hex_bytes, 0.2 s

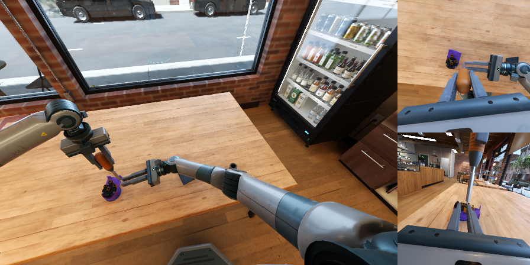R -364 698 325, -94 13 -30, -30 0 95, 17. L -382 529 326, 0 100 0, 87 0 49, 34. Base. Camera 781, 0 73 69, 100 0 0

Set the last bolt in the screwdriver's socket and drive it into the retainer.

82A79D8F77787D5806DDC8436B785B800800800CF3800800800
